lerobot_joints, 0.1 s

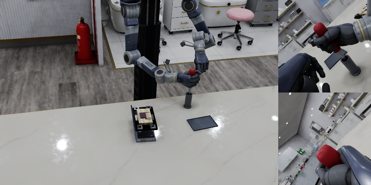R joints 3 16 -17 73 111 -37 -15, 568 42 213, 8 99 11, 99 -9 9, 0, tips 35 63 103, 20 36 71, 5 36 68, -9 32 63, -22 31 60. L joints 50 31 -82 114 11 -67 26, 490 71 161, 24 -9 -97, -91 32 -26, 5, tips 18 -33 107, 18 -62 108, 6 -43 74, -10 -40 66, -21 -39 59. Torso joints 592. Base. Camera 1863 -881 1149, -76 32 -57, 37 93 2
{"right_j1.pos": 3.1, "right_j2.pos": 16.2, "right_j3.pos": -16.7, "right_j4.pos": 72.5, "right_j5.pos": 110.7, "right_j6.pos": -36.9, "right_j7.pos": -14.8, "right_grip.pos": 0, "right_thumb_x.pos": 35.0, "right_thumb_y.pos": 62.5, "right_thumb_z.pos": 103.0, "right_index_x.pos": 19.7, "right_index_y.pos": 35.8, "right_index_z.pos": 70.6, "right_middle_x.pos": 5.2, "right_middle_y.pos": 36.4, "right_middle_z.pos": 68.2, "right_ring_x.pos": -9.4, "right_ring_y.pos": 32.4, "right_ring_z.pos": 63.0, "right_little_x.pos": -21.7, "right_little_y.pos": 31.5, "right_little_z.pos": 60.3, "left_j1.pos": 49.9, "left_j2.pos": 30.8, "left_j3.pos": -81.7, "left_j4.pos": 113.9, "left_j5.pos": 11.4, "left_j6.pos": -67.3, "left_j7.pos": 25.9, "left_grip.pos": 5, "left_thumb_x.pos": 18.1, "left_thumb_y.pos": -32.8, "left_thumb_z.pos": 106.6, "left_index_x.pos": 18.0, "left_index_y.pos": -61.8, "left_index_z.pos": 108.3, "left_middle_x.pos": 6.5, "left_middle_y.pos": -43.2, "left_middle_z.pos": 74.3, "left_ring_x.pos": -9.9, "left_ring_y.pos": -40.1, "left_ring_z.pos": 66.2, "left_little_x.pos": -21.3, "left_little_y.pos": -38.9, "left_little_z.pos": 59.4, "t1.pos": 591.6, "forward.pos": 0.0, "left.pos": 0.0, "turn_left.pos": 0.0}

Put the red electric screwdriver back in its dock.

{"right_j1.pos": 2.9, "right_j2.pos": 16.1, "right_j3.pos": -16.4, "right_j4.pos": 71.7, "right_j5.pos": 111.3, "right_j6.pos": -37.3, "right_j7.pos": -16.1, "right_grip.pos": 0, "right_thumb_x.pos": 34.0, "right_thumb_y.pos": 64.5, "right_thumb_z.pos": 102.1, "right_index_x.pos": 21.7, "right_index_y.pos": 45.7, "right_index_z.pos": 55.5, "right_middle_x.pos": 5.4, "right_middle_y.pos": 45.4, "right_middle_z.pos": 56.2, "right_ring_x.pos": -10.5, "right_ring_y.pos": 43.5, "right_ring_z.pos": 54.5, "right_little_x.pos": -22.1, "right_little_y.pos": 42.1, "right_little_z.pos": 48.3, "left_j1.pos": 50.0, "left_j2.pos": 30.8, "left_j3.pos": -81.7, "left_j4.pos": 113.9, "left_j5.pos": 11.4, "left_j6.pos": -67.3, "left_j7.pos": 25.9, "left_grip.pos": 5, "left_thumb_x.pos": 18.1, "left_thumb_y.pos": -32.9, "left_thumb_z.pos": 106.6, "left_index_x.pos": 18.0, "left_index_y.pos": -61.7, "left_index_z.pos": 108.2, "left_middle_x.pos": 6.5, "left_middle_y.pos": -43.3, "left_middle_z.pos": 74.5, "left_ring_x.pos": -10.3, "left_ring_y.pos": -40.0, "left_ring_z.pos": 65.8, "left_little_x.pos": -21.1, "left_little_y.pos": -38.9, "left_little_z.pos": 59.5, "t1.pos": 591.7, "forward.pos": 0.2, "left.pos": -0.2, "turn_left.pos": 0.0}
